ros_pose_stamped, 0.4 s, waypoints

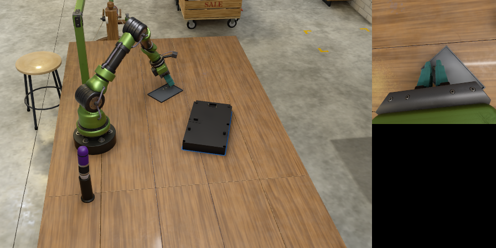R 352 374 793, 46 6 -88, 12 -99 0, 14. Camera 143 -1389 1902, 13 78 -61, 99 -14 3
pose: {position: {x: 0.3520, y: 0.3737, z: 0.7932}, orientation: {x: -0.969, y: -0.056, z: -0.239, w: 0.015}}
gripper: {position: 0.0137}

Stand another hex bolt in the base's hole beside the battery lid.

pose: {position: {x: 0.3593, y: 0.3752, z: 0.7810}, orientation: {x: -0.969, y: -0.052, z: -0.243, w: 0.014}}
